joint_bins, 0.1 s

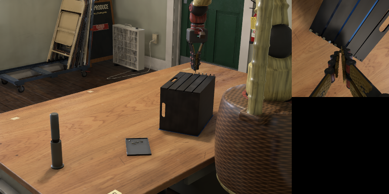R joints 26 21 33 83 0 43 6, 574 -261 236, 0 0 -100, 53 85 0, 4. Torso joints 311. Base. Camera -644 1264 778, 67 -66 -34, -70 -72 1

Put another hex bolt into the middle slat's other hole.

128 127 128 129 128 128 128 0 128 128 128 128
